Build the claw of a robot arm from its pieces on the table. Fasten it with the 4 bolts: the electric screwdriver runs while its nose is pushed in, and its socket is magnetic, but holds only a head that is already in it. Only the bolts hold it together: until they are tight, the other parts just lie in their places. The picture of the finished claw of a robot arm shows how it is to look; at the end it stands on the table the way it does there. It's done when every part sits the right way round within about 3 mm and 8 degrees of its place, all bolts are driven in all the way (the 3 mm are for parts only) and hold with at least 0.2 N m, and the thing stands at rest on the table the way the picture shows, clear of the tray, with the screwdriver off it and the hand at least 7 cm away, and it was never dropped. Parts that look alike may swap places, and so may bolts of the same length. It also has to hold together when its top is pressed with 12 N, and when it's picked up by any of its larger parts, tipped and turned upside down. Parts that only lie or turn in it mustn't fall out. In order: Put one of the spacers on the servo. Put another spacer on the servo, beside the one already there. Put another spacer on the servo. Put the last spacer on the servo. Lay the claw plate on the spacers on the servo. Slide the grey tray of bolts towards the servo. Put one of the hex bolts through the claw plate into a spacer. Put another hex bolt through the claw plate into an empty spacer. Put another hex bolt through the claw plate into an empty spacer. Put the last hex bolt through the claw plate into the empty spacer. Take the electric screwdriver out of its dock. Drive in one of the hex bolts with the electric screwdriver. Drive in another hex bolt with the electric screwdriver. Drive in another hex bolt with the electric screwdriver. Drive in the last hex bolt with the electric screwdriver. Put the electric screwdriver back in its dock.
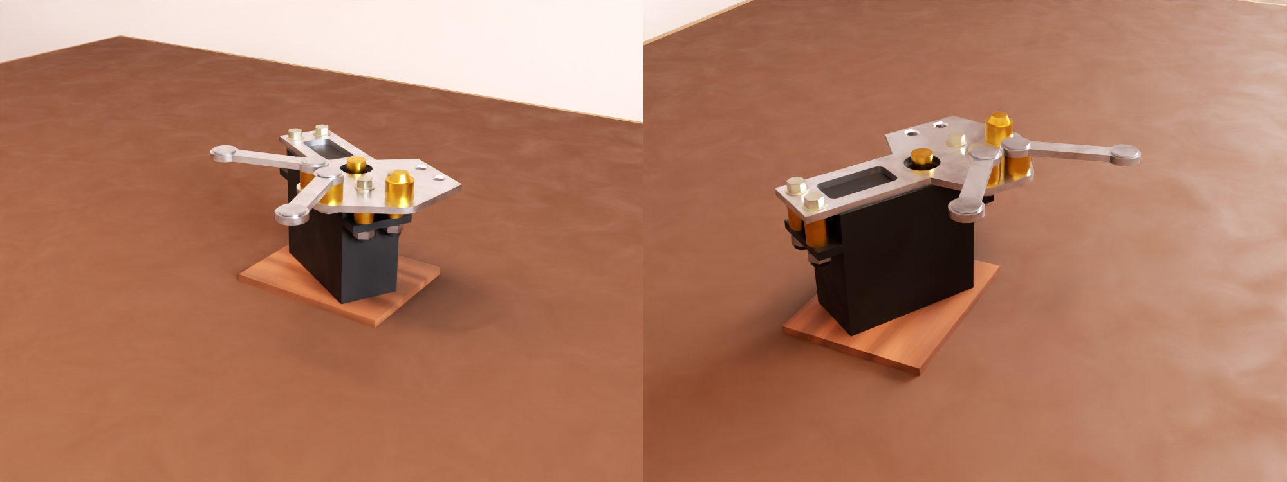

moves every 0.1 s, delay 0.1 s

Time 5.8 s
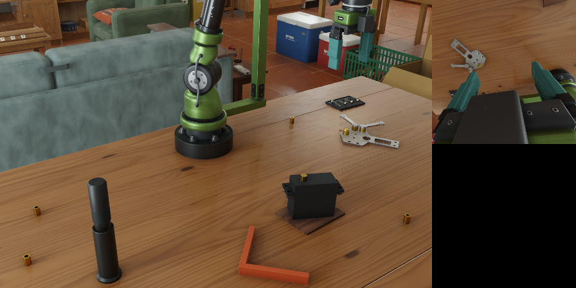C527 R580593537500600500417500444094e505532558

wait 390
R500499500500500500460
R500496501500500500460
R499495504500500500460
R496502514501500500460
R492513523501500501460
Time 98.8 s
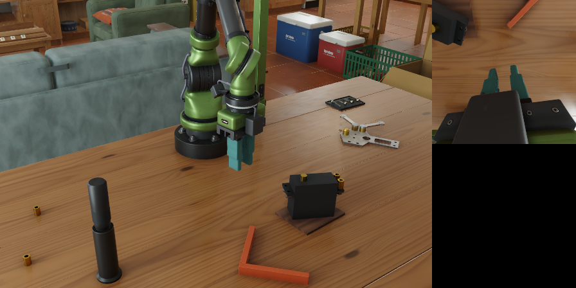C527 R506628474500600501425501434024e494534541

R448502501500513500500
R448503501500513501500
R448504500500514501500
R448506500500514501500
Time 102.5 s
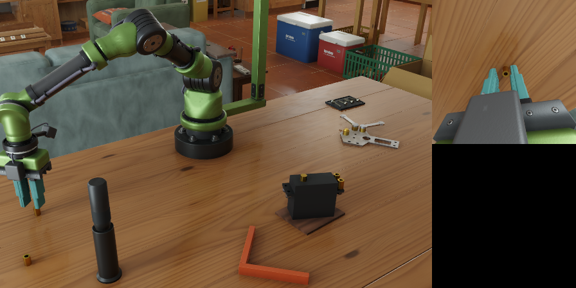C527 R397654474500600499402500520024e461565504

R500506500
R500506500
R499506501
R499505501
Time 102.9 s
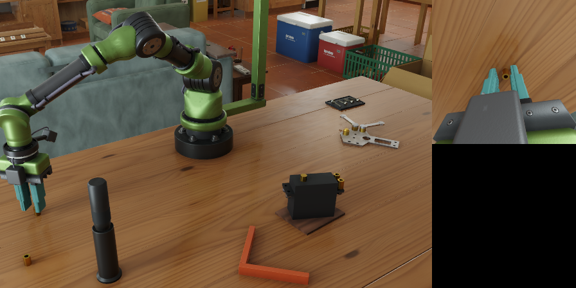C527 R396657474500600500402500520024e460566504

R500505500
R500506500
R500506500
R500505500
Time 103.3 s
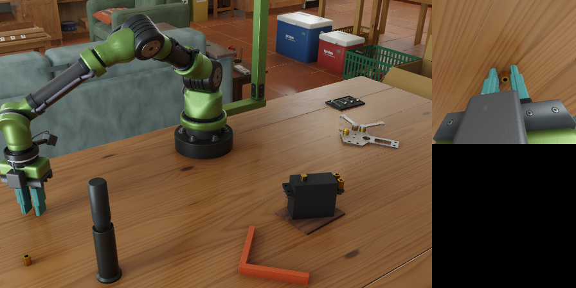C527 R396659474500600500402500520024e460567503

hold
R500501500
hold
hold
Re493494508
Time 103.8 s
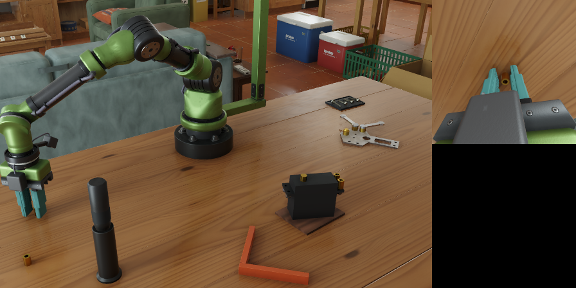C527 R396660474500600500402500520024e459568503

hold
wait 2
R500500500500500500476
hold
hold
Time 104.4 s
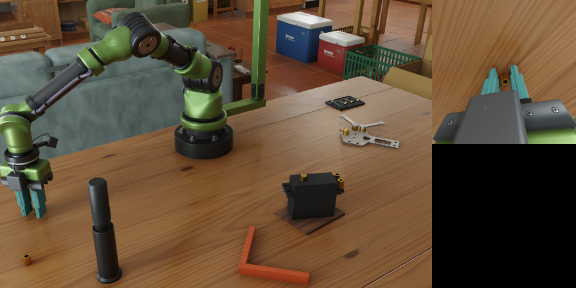C527 R396660474500600500402500520024e458566505

hold
hold
hold
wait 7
R500496500
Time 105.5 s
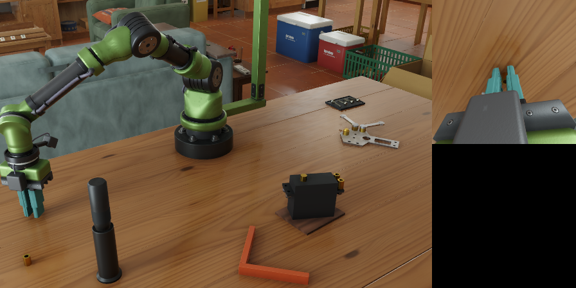C527 R396660474500600500402500520013e458566505

R501491500
R505484500500501500500e511495498
R510479500500503500500
R524480499501506500500
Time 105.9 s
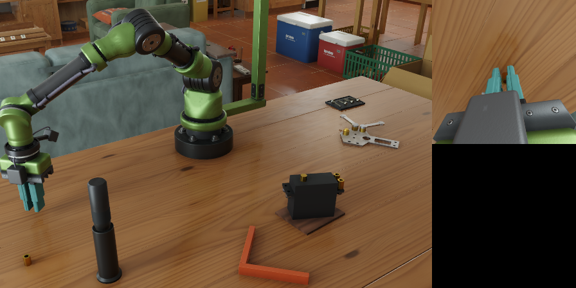C527 R399654474500600500402500522013e462563505

R539485499501509500500
R547489498500510500500
R548490498500510500500
R549491499501511499500
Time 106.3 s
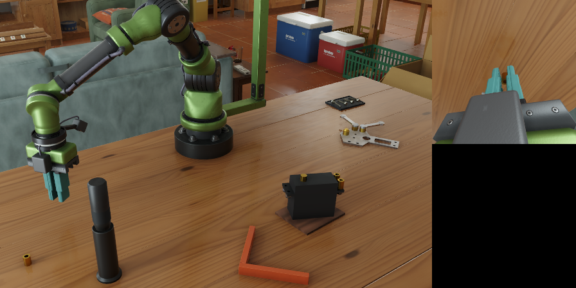C527 R418648474499600500407499536013e477553508

R549492498501512499500
R550493498500512499500
R550494499500512500500
R549494499501513500500
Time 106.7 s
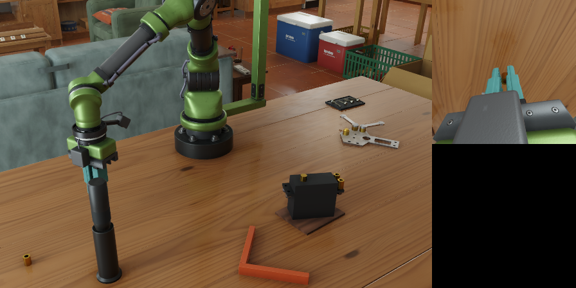C527 R440645473500600500415500552013e492547515

R549493499501513500500
R550493499500513499500
R550492499500513499500
R549492498500513500500
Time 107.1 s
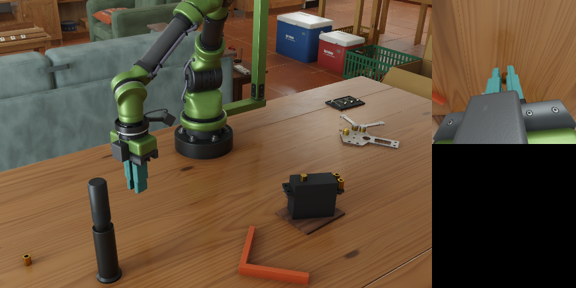C527 R462641473500600500427500568013e504542523

R548492498500513500500
R548493499500513499500
R549493499500513499500
R549493498500513500500
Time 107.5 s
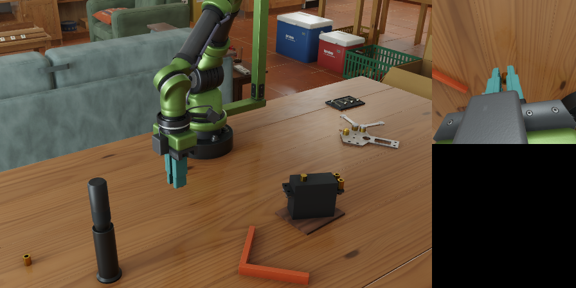C527 R483638472500600500442500581013e513540532

R549494498500513500500
R549494498500512500500
R549494498500511500500e522506512
R548494499501511499500
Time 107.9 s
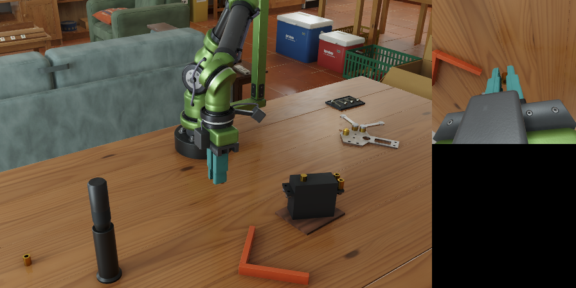C527 R505635472500600500458500591013e522542538

R547495499501511499500
R545496499500510500500
R543498499500509500500
R539501499500507499500
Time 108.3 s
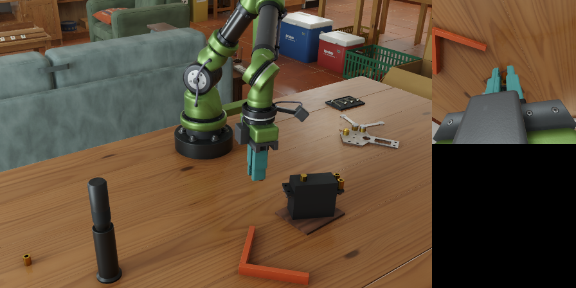C527 R527634471500600501474499597013e531545542

R533505499500506499500
R521507499
R509509500500501500500
R502507500
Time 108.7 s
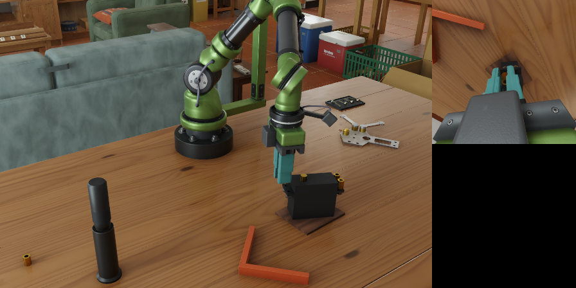C527 R535637471500600501478499598013e536549542

hold
hold
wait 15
R501501500
R502504500499500500500
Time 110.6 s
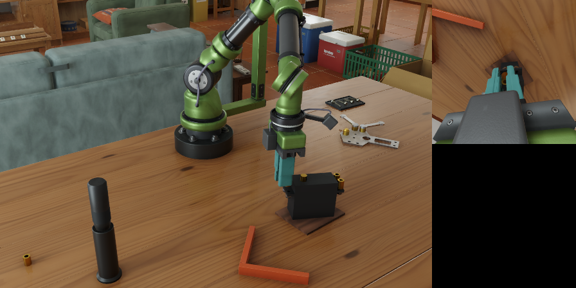C527 R535637471500600501478499598013e536549542

R502505500
R502505501
R502505501
R502506501
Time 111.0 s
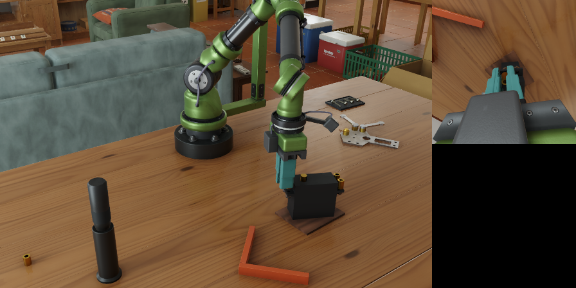C527 R536639472500600500478500598013e537550542

R501505500
R500504500
hold
hold
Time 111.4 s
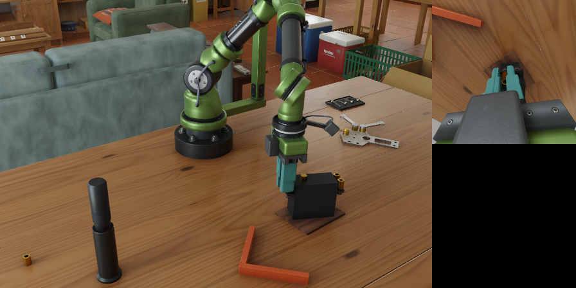C527 R536641472500600500478500598013e537550542

hold
hold
Re494495499
hold
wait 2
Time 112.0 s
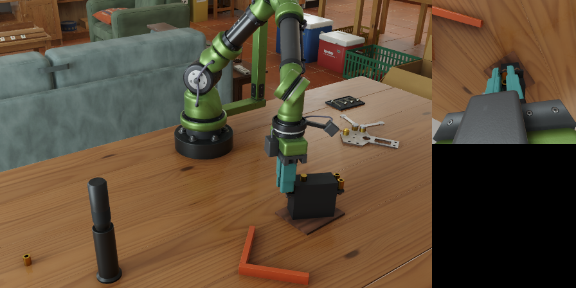C527 R536641472500600500478500598013e536549541

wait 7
R500500500500500500514
R500500500500500500504
hold
hold
hold
hold
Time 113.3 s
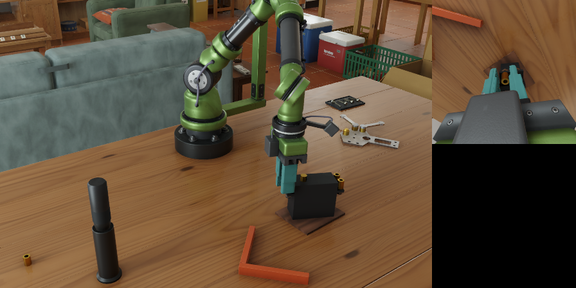C527 R536641472500600500478500598022e536549541

hold
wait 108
R500499500
R497497499
R494492499
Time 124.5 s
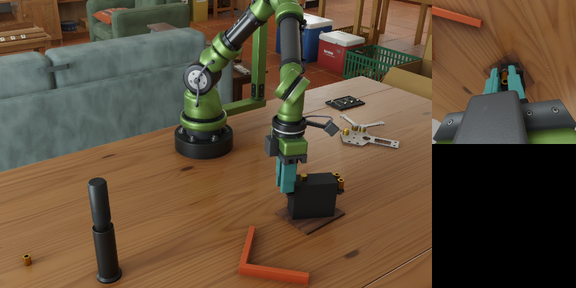C527 R535640471500600500478500598017e535549541

R492482499500499500500
R487477497500497500507
R471484492500492500500
R456495489500488500500
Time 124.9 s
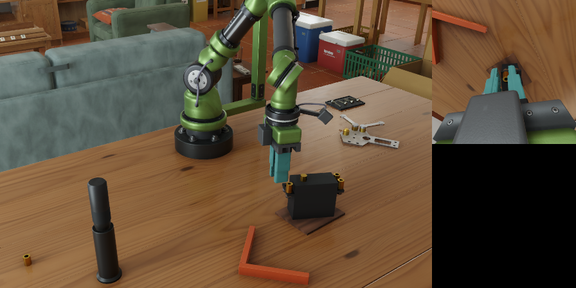C527 R528633470500600500472501596021e530545541

R451502488500487500500
R450504487500486500500
R450505486500485500500
R450505486500484500500
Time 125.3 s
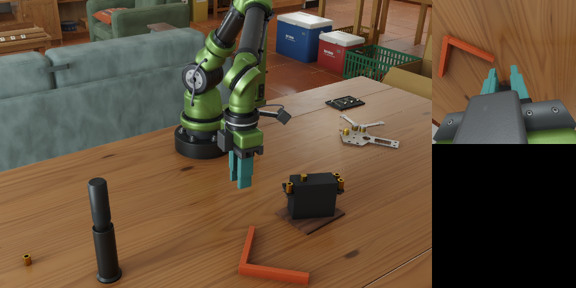C527 R506634464501600500452500588024e521543532

R450506487499483501500
R449507487499483501500
R450507487500483500500
R451507487500482500500
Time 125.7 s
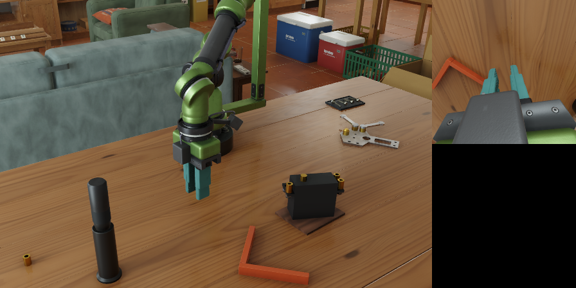C527 R484637458501600500431501573024e511545522

R450506488500482501500
R449506488500483501500e477512477
R450506487499483500500
R451506486499482500500
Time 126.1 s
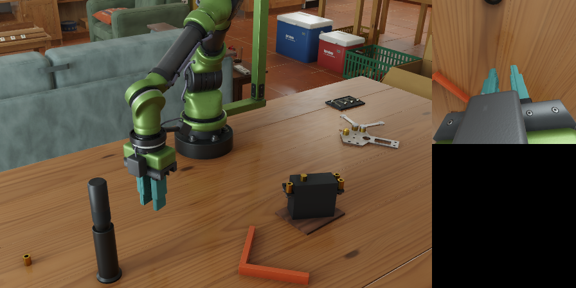C527 R462640452500600500414500552024e500550511

R450506487500482500500
R450507487500483500500
R451507487499484500500
R452506487499484500500
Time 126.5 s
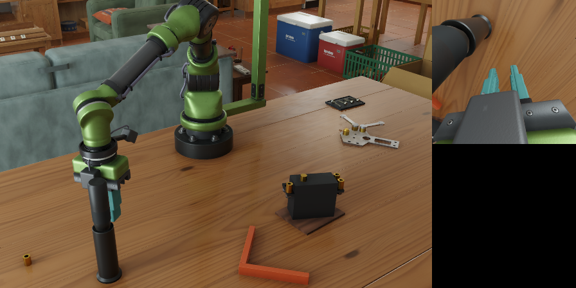C527 R440643446501600500404501528024e485558503

R453506488499485501500
R454508489500486501500
R455509489500487500500
R457510490499488500500
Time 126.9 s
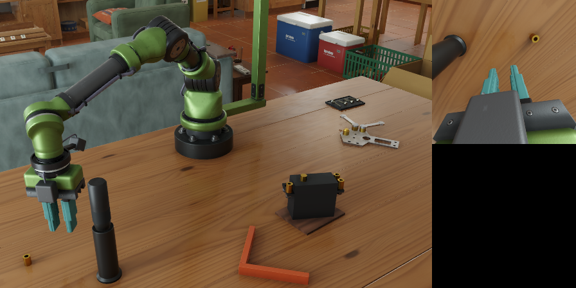C527 R419646441501600501400501506024e468570498

R463512490499490501500
R471513491499492501500
R484513495
R494510498500499500500
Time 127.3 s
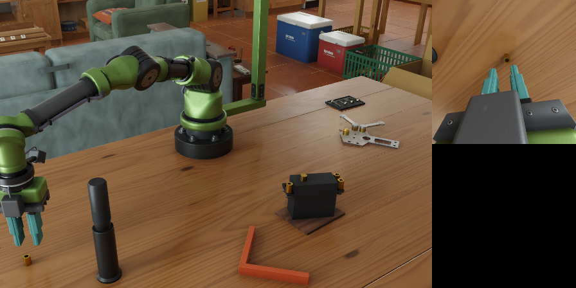C527 R407652438500600500400500494024e456583496

R499505499
hold
R500500499
R500500499
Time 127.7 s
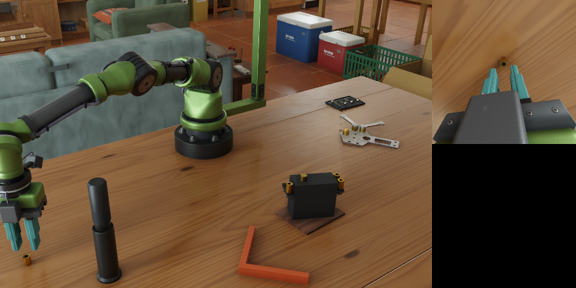C527 R406653437500600500400500494024e456585496

hold
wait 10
R500501500
R500503501
R500505501
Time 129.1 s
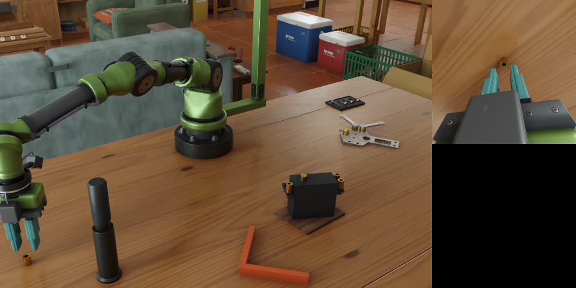C527 R406654437500600500400500494024e456585496

R499505501
R500506501500500501500
R500506500
R500506500
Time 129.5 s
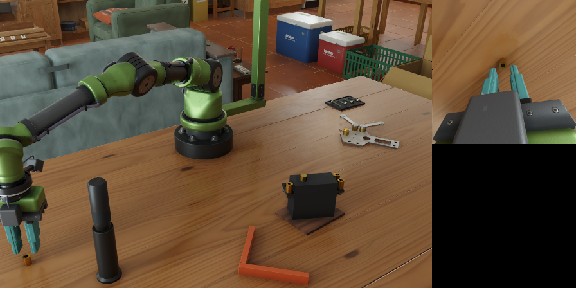C527 R406656438499600500400499494024e456585496

R499506500
R500505500
R500505500
R500506500
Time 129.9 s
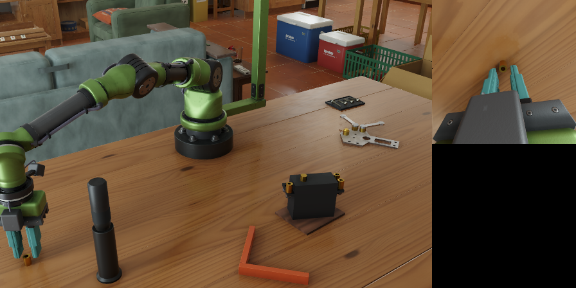C527 R406659438499600500400499494024e456586496

R500505500
hold
hold
hold
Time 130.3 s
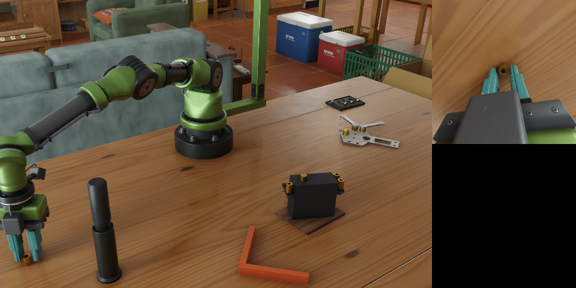C527 R406660438499600500400499494024e456587495

hold
Re497497502
hold
hold
hold
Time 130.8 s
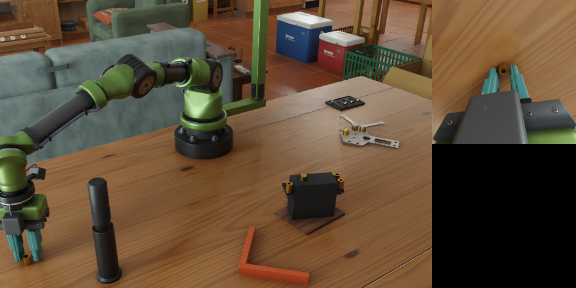C527 R406660438499600500400499494024e455586496

hold
hold
hold
R500500500500500500476
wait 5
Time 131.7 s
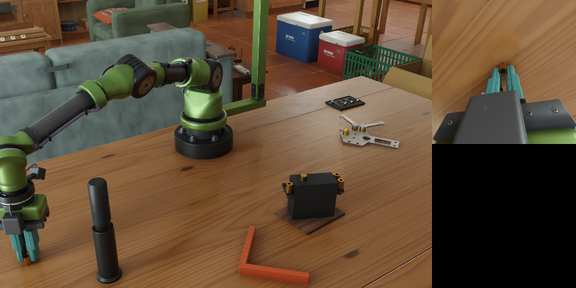C527 R406660438499600500400499494013e455586496

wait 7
R500496500
R500491500
R505484502500498500500e509489499
R512478504500496500500
R525478507500494500500
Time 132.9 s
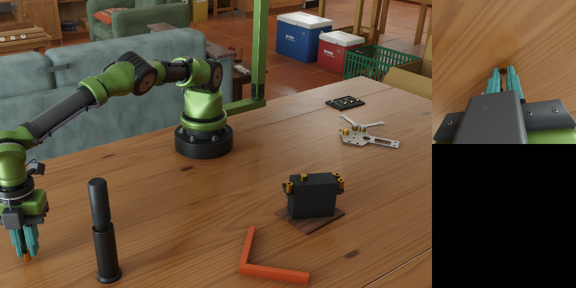C527 R408654439499600500400499491013e459580496

R538484513500491500500
R547489516501489500500
R550490516501488500500
R550491516501487500500
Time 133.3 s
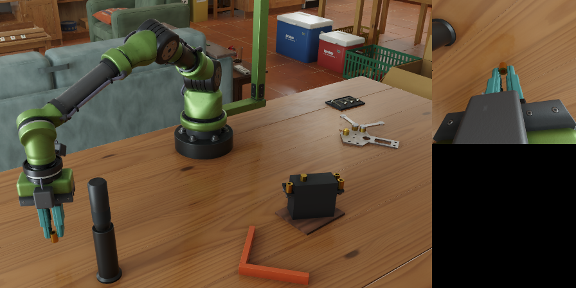C527 R425648444499600499402499478013e473562502

R549492516501487499500
R549493516501487499500
R549493515501486500500
R549493515500486500500
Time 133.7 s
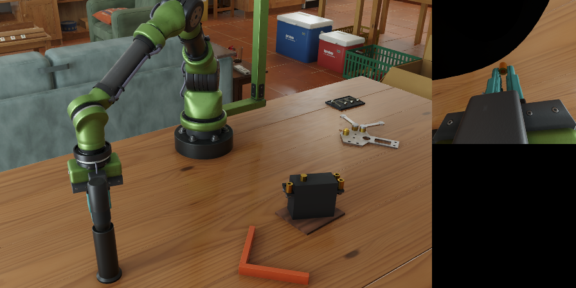C527 R446645451499600500409499459013e485550511

R549492515500486500500
R549492515501486500500
R549492515501486499500
R549492515501486499500
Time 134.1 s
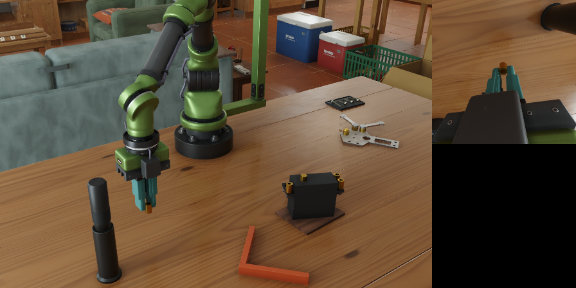C527 R468641458499600500420499440013e492542522

R548492515500486500500
R548492515500486500500
R549492516501486499500
R548493516501486500500
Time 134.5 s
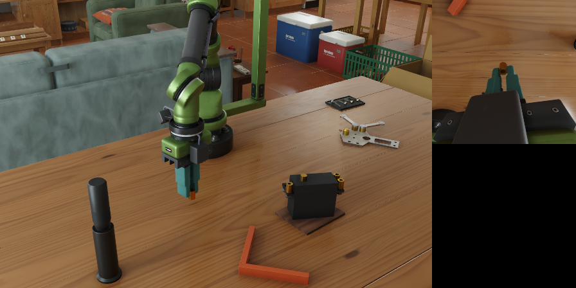C527 R490638465499600499435499424013e497537531

R548493516500487500500
R548493515500488499500
R546494515500488499500
R544496514500489500500
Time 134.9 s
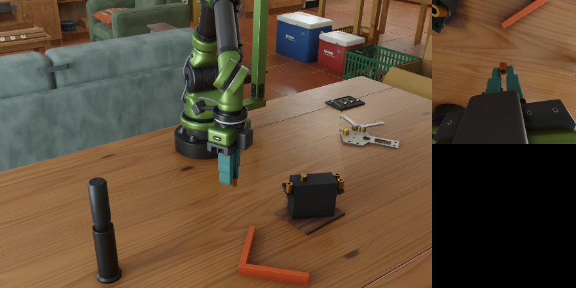C527 R511635472500600499451499413013e500535538

R543497514501490500500
R540500512501491500500
R535504510500493500500
R524507508500496499500
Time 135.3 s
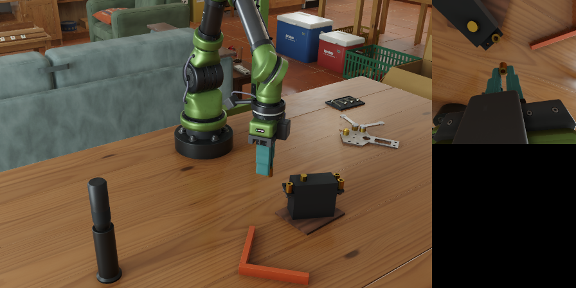C527 R529634478499600500465500406013e504536539

R512509504500498499500
R504507501
hold
hold
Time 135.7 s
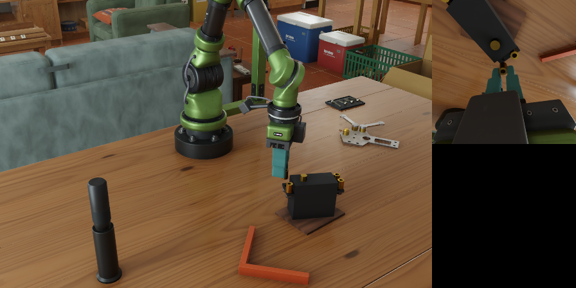C527 R534637480500600500467500406013e506536538

hold
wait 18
R500502500
R500505499500499500500
R501506499
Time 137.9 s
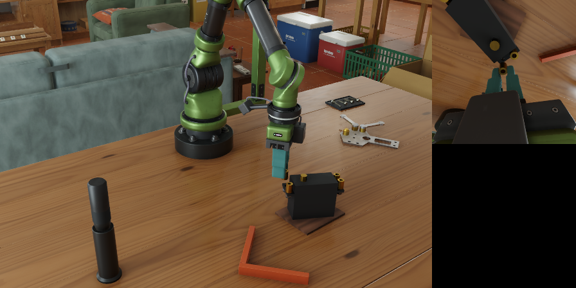C527 R534638480500600500467500405013e506536537

R501505499501499500500
R501505499
R501505499
R502505499
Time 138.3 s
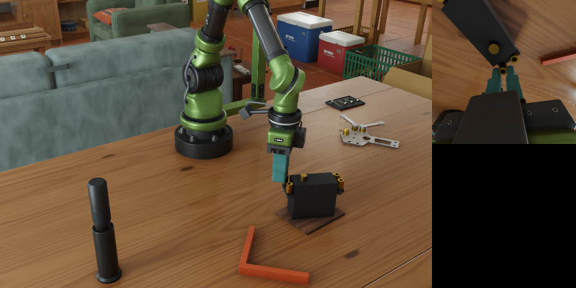C527 R534640479500600501469501405013e507537535

R502503500
R501501500
hold
hold
hold
